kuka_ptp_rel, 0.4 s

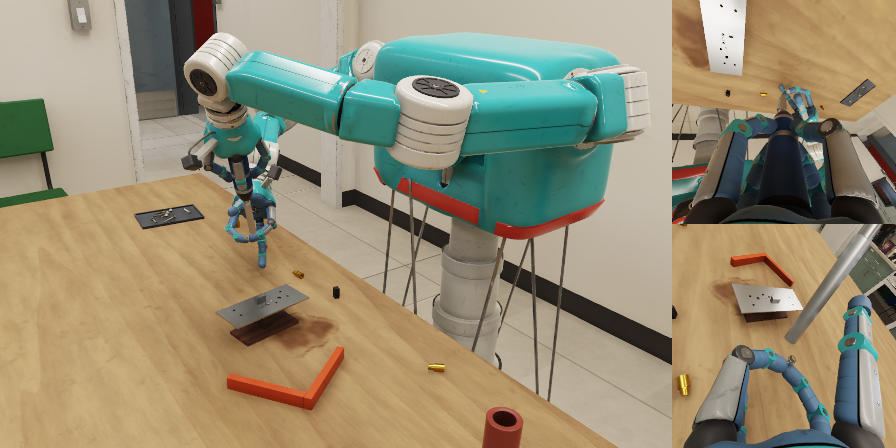R joints 27 64 -47 126 50 -27 114, 428 -157 855, 50 71 -50, 73 -66 -20, 0, tips 0 -5 111, 85 0 118, 0 7 112, -75 0 122. L joints 93 15 -59 56 -70 89 39, 473 -78 1014, -29 -41 -86, 91 -39 -12, 24, tips 0 17 122, 19 0 122, 0 -20 122, -19 0 122. Torso joints 406. Base. Camera 860 783 1315, -51 -77 -38, -83 55 1

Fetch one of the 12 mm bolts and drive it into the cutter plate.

R: GRIP(0.1)
L: PTP_REL {A1 0.45, A2 -2.00, A3 -0.35, A4 -3.73, A5 -0.25, A6 -0.04, A7 -1.91}
L: GRIP(9.0)
